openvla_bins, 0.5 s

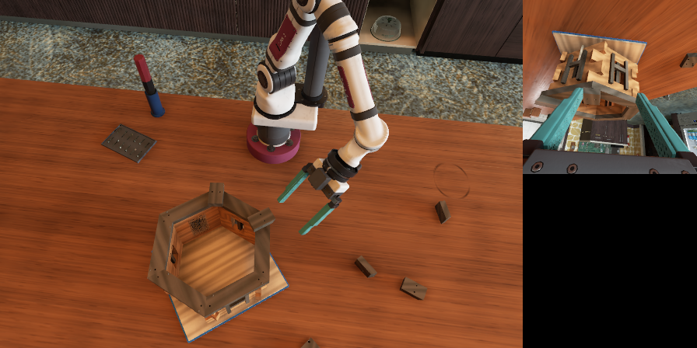R 73 89 813, -56 67 48, 50 74 -45, 80. Camera 936, 0 -53 -85

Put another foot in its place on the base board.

208 158 156 127 124 121 254
